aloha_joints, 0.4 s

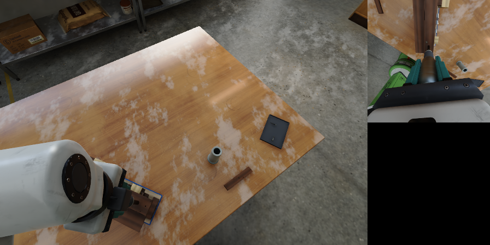R joints -114 68 84 115 -71 -105 109, 550 316 319, 1 0 -100, 96 -29 1, 34. Torso joints 567. Base. Head -8 62. Camera 505 186 709, 47 -7 -88, -14 -99 0
[-1.982, 1.181, 1.459, 2.005, -1.247, -1.824, 1.909, 0.37, 0.567, 0.000, 0.000, 0.000, -0.141, 1.081]

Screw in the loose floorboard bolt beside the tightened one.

[-1.981, 1.207, 1.472, 2.005, -1.267, -1.808, 1.899, 0.00, 0.569, 0.000, 0.000, 0.000, -0.141, 1.081]
